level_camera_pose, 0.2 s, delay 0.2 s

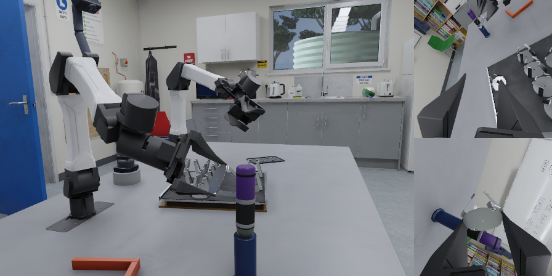R 13 184 600, 92 36 -13, 39 -84 39, 64. L 97 101 1015, 1 43 -90, -63 71 32, 60. Camera 344, 0 16 99, 100 3 0
R503546400592536487539416539064 L524525504501543410437571532060

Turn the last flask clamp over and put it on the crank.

R515539419597522511517406531061 L524524503501541409435569531060
